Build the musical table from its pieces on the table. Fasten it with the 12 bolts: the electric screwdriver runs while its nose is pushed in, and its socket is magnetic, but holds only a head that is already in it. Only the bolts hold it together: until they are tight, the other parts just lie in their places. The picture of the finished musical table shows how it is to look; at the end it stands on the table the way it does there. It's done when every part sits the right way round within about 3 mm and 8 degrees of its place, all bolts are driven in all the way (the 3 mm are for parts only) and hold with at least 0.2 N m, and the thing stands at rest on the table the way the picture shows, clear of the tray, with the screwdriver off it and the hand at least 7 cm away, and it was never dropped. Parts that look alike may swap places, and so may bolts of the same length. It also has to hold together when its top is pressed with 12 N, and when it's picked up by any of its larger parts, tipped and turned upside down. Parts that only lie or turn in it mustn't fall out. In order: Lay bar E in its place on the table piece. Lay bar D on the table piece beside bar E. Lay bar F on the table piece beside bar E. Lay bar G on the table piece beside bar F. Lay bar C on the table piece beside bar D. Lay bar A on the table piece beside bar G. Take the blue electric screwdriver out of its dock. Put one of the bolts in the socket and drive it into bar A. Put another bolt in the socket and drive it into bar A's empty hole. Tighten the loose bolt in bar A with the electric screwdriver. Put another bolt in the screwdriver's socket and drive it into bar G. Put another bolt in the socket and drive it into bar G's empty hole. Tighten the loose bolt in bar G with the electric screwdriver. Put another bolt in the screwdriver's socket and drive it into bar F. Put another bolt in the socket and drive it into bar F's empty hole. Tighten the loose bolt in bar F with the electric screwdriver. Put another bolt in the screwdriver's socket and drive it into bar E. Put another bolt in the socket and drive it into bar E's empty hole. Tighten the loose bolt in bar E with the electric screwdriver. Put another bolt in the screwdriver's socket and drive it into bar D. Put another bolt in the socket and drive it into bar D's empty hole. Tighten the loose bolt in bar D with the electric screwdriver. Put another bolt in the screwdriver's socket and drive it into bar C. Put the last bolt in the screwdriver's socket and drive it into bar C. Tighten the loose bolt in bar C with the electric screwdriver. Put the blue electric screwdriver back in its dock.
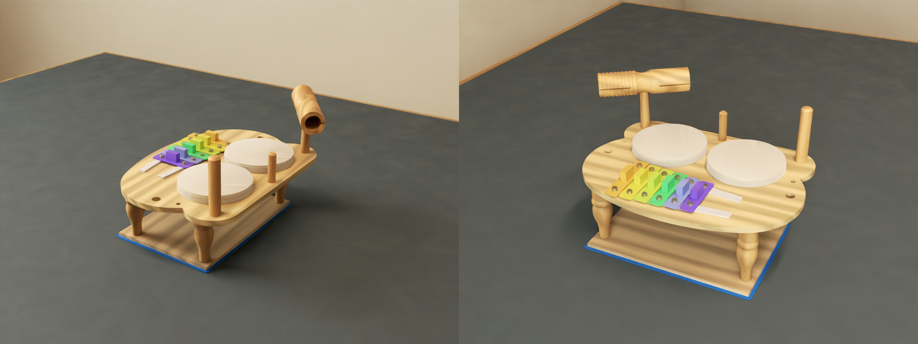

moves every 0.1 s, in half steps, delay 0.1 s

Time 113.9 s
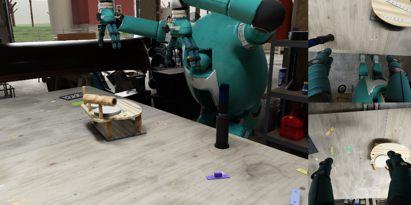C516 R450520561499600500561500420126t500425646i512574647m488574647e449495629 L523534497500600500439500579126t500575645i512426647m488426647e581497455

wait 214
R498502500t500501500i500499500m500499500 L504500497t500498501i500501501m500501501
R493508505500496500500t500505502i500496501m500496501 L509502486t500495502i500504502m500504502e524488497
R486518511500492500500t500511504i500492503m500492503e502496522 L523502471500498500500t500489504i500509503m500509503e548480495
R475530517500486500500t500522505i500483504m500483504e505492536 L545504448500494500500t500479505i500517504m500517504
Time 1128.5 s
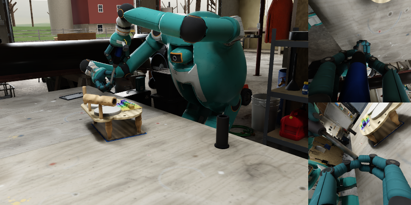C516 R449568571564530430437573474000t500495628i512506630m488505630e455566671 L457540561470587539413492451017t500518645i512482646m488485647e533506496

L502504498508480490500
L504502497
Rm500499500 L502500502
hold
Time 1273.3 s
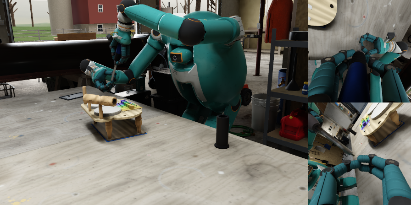C516 R450568570564530430437573474000t500495628i512504629m488504630e462575660 L459537559472590534432456559017t500518645i512482646m488486647e532508497

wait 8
L502498500
L503494495500498498500
L503492483499496496500
R498500502 L504494469498492492500
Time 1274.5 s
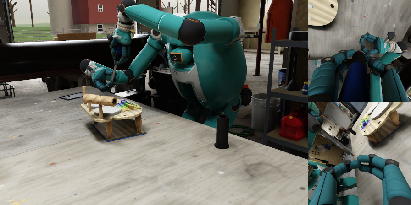C516 R450568570564530430437573474000t500495628i512504629m488504630e462575660 L459536558473590534431457558017t500518645i512482646m488486647e532507497

R492498510 L508496456496488489500
R482494520500500502500e493496504 L508498449493486487500
R466494533505500505500 L508500447493488487500
R449502549511498512500 L509500443495486487500
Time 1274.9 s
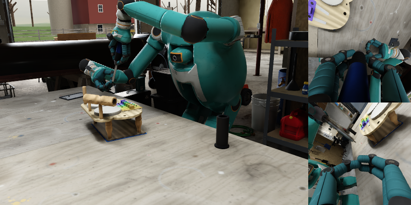C516 R447567573564531430436573474000t500495628i512504629m488504630e460574662 L461536549478593529423465553017t500518645i512482646m488486647e535505495

R439508561516498521500e457454541 L509500443495486487500
R436512568521498524500e454440556 L509504443493486487500
R436514570523498526500e454428564 L510504445492486489500
R437514572524498528500 L511500445492486489500
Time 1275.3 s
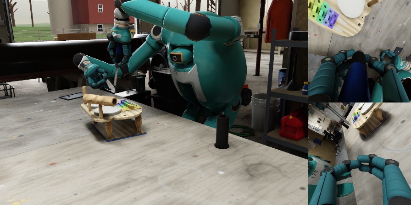C516 R431570589558553438424563484000t500495628i512504629m488504630e451561673 L463537534485596522414476545017t500518645i512482646m488486647e537503493

R437516574524498528500e470438547 L513500444493486487500
R439518571524496528500e474434544 L513500444494486489500
R436522570524496528500 L510500445492486489500
R433522572523496526500 L507502444492484489500
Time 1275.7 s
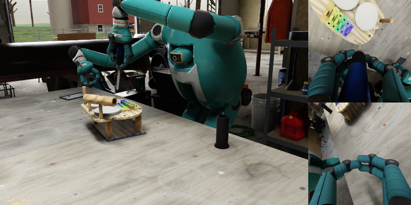C516 R419574603547572449414550491000t500495628i512504629m488504630e445548682 L466537523490598517408485537017t500518645i512482646m488486647e540501492

R431520573525498526500e484450522 L507504444492484489500
R432514569526498528500e484442522 L509502443492486489500
R432512567526496528500 L510500445492486489500
R430514567525496526500 L510502445490486490500
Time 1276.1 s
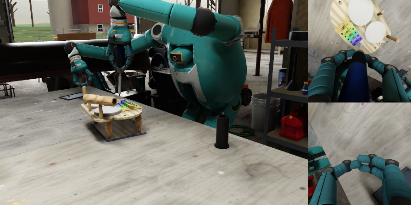C516 R402578622531589467405532497000t500495628i512504629m488504630e442537686 L468538509498600509403495526017t500518645i512482646m488486647e540499492

R430516567525496526500 L510506447490486490500
R432512567526496528500 L509506451490486492500e504482499
R434512570526496528500 L507512464493488493500m500514494
R435518572525494526500 L506516480495492497500
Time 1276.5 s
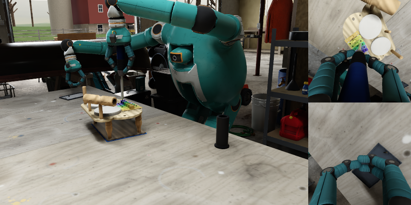C516 R388582635516597484401516499000t500495628i512504629m488504630e440531687 L470540499503600503401503517017t500518645i512482646m488486647e541497492

R439522565523496522500 L503516493
R455524550518498517500 L502516498
R471520530513498512500 L500508500
R486516511505498507500 L500502500
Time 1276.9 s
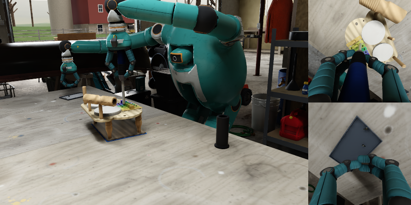C516 R376586648502600499400502497000t500495628i512504629m488504630e440530686 L470543498504600502401504514017t500518645i512482646m488486647e541498491

R498512500
hold
hold
hold
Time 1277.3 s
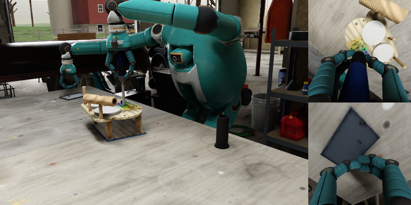C516 R375588649500600500400500496000t500495628i512504629m488504630e440530686 L470544498504600502401504514017t500518645i512482646m488486647e541498491

hold
hold
hold
hold
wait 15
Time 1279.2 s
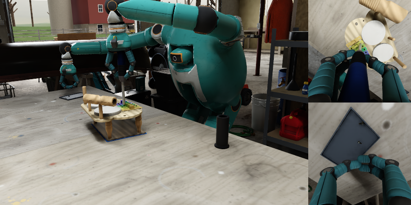C516 R375588649500600500400500496000t500495628i512504629m488504630e440530686 L470544498504600502401504514017t500518645i512482646m488486647e541498491

hold
hold
hold
hold
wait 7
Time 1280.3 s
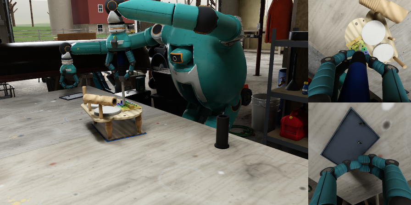C516 R375588649500600500400500496000t500495628i512504629m488504630e440530686 L470544498504600502401504514017t500518645i512482646m488486647e541498491

hold
hold
hold
hold
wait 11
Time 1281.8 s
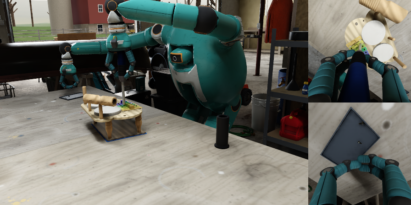C516 R375588649500600500400500496000t500495628i512504629m488504630e440530686 L470544498504600502401504514017t500518645i512482646m488486647e541498491

hold
hold
hold
hold
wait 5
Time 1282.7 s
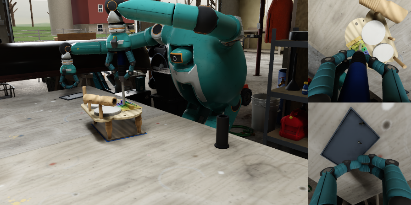C516 R375588649500600500400500496000t500495628i512504629m488504630e440530686 L470544498504600502401504514017t500518645i512482646m488486647e541498491

hold
hold
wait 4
L498500498
L497502495
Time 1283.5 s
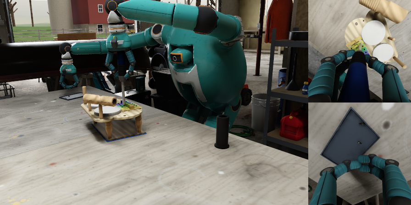C516 R375588649500600500400500496000t500495628i512504629m488504630e440530686 L470544497504600502401504514017t500518645i512482646m488486647e541498491

L498502492
L499502496
L500502498
L500502498
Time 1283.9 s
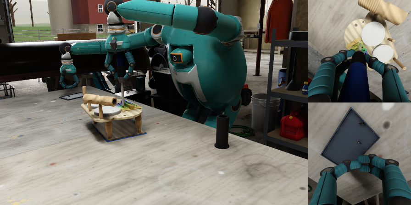C516 R375588649500600500400500496000t500495628i512504629m488504630e440530686 L470545496504600502401504515017t500518645i512482646m488486647e541499491

hold
L502502500
L502502502
L502502502
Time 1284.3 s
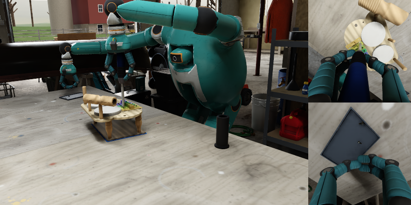C516 R375588649500600500400500496000t500495628i512504629m488504630e440530686 L470545496504600502401504514017t500518645i512482646m488486647e541499491

L500502502
L498502502
L496504503
L496502501
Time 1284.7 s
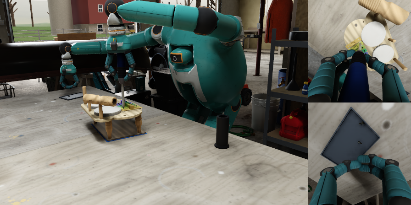C516 R375588649500600500400500496000t500495628i512504629m488504630e440530686 L470545497504600502401504514017t500518645i512482646m488486647e541499491

L498502498
L501502496
Lt500474486
L504502497
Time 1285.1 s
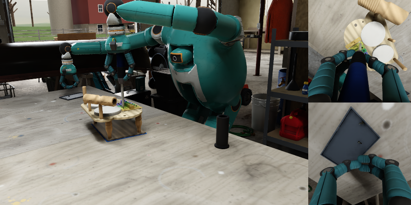C516 R375588649500600500400500496000t500495628i512504629m488504630e440530686 L470545496504600502401504515017t500518645i512482646m488486647e541499491

L504502501
L503500504
hold
L496500503
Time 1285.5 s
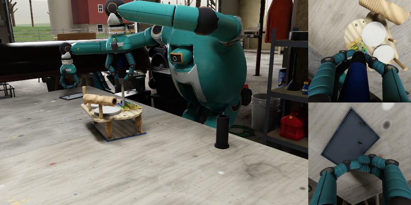C516 R375588649500600500400500496000t500495628i512504629m488504630e440530686 L470545497504600502401503514017t500518645i512482646m488486647e541499491

L495502503
L497500505
hold
L498498502
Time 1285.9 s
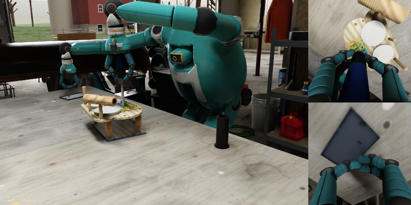C516 R375588649500600500400500496000t500495628i512504629m488504630e440530686 L469546497504600502401504515017t500518645i512482646m488486647e541499491

hold
L498500498i500527486
L497502496
L499504496
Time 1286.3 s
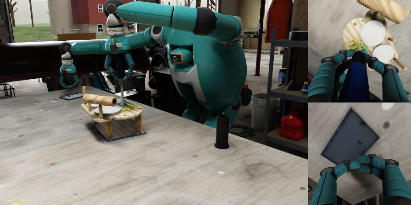C516 R375588649500600500400500496000t500495628i512504629m488504630e440530686 L469546497504600502401504515017t500518645i512482646m488486647e540500491

L502502498
L504502499
hold
R500500500 L502502502
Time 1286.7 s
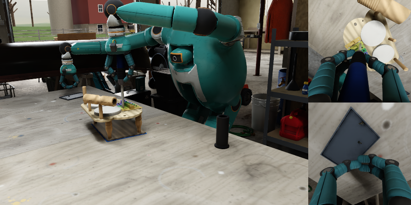C516 R375588649500600500400500496000t500495628i512504629m488504630e440530686 L469547497504600502401503515017t500518645i512482646m488486647e541500491

L501502504
L499502504
L496502503
L496502499
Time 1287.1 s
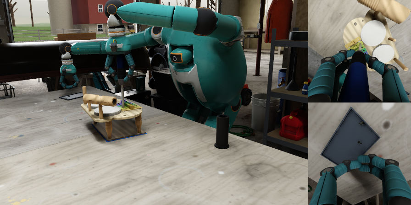C516 R375588649500600500400500496000t500495628i512504629m488504630e440530686 L469547497504600501401504514017t500518645i512482646m488486647e541500491

L497500496
L499500496
hold
L502502500
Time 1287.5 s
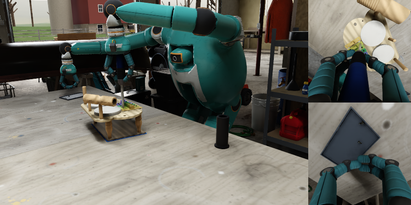C516 R375588649500600500400500496000t500495628i512504629m488504630e440530686 L469547497504600502401504515017t500518644i512482646m488485647e540500491

hold
hold
hold
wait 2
Le496516501
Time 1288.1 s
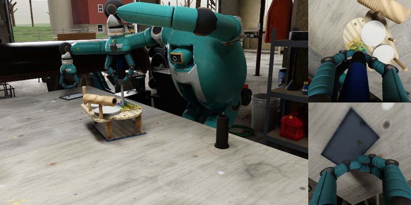C516 R375588649500600500400500496000t500495628i512504629m488504630e440530686 L469547497504600502401503514017t500518644i512482646m488486647e541500491

hold
hold
hold
hold
hold
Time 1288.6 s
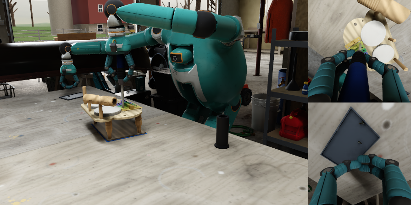C516 R375588649500600500400500496000t500495628i512504629m488504630e440530686 L469547497504600502401503514017t500518644i512482646m488486647e540502491

hold
hold
hold
hold
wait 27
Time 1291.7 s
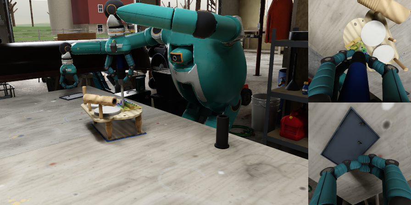C516 R375588649500600500400500496000t500495628i512504629m488504630e440530686 L469547497504600502401503514017t500518644i512482646m488486647e540502491

hold
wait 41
R499504496 L500502502
R498508492 L500506502
R495514487500498500500 L500508502
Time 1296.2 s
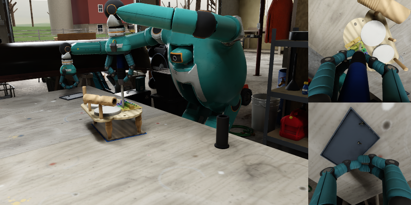C516 R375589648500600500400500496000t500495628i512504629m488504630e440531686 L469547497504600502401503514017t500518644i512482646m488486647e540502491

R494520481 L500510502
R494524479502498500500 L500510500
R494522481 L498510500
R495518485500498500500 Lt500474487
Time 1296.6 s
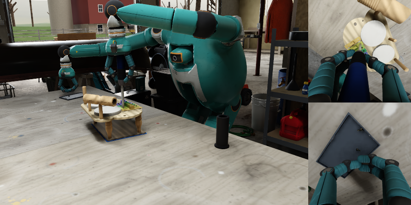C516 R374594644500600501400500495000t500495628i512504629m488504630e439533681 L469547497504600502401503514017t500517644i512482646m488485647e540502491

R496516493 L500508500
R497512496
R498510498 L500508500
R498506498
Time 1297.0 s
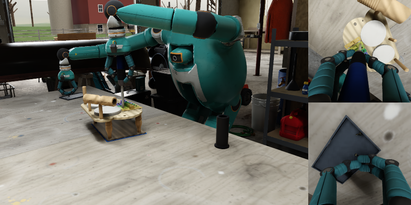C516 R373596643500600501400500494000t500495628i512504629m488504630e438534679 L469547497504600502401503514017t500517644i512482646m488486647e540502491

R500504498
R502502498 L500508500
R502502498 L500510500
R502502498
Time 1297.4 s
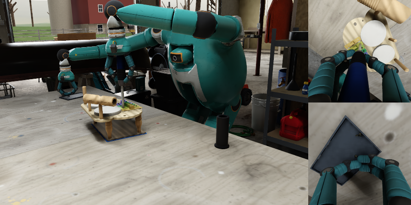C516 R374597643500600501400500494000t500495628i512504629m488504630e438535679 L469548497504600502401503514017t500517644i512482646m488486647e540502491

R503502495
R505502495 L500508502
R507502493
R507502493
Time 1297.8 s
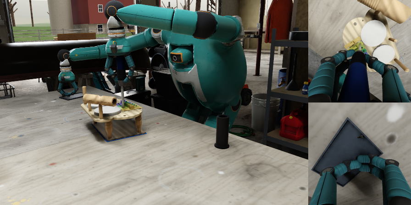C516 R375597642500600501400500494000t500495628i512504629m488504630e439535679 L469548497504600501401503514017t500517644i512482646m488486647e541503491

R509500492
R511500492 L500508500
R511502494
R507500495
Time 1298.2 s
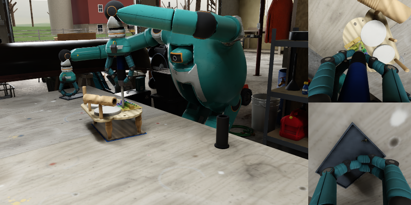C516 R377597640500600501400500494000t500495628i512504629m488504630e439535681 L469548497504600501401503514017t500517644i512482646m488486647e541503491

R502492498
R500486500
R498482502
R498482511
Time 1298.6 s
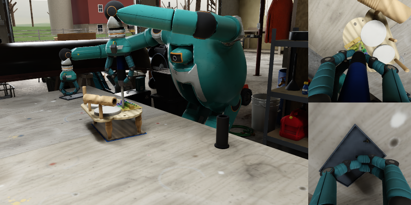C516 R377594640500600501400500494000t500495628i512504629m488504630e439534681 L469548497504600501401503514017t500517644i512482646m488486647e541503491

R499482516
R502482522e506496519 L500508500
R503480524 Lm500514495
R502482522 L500510500
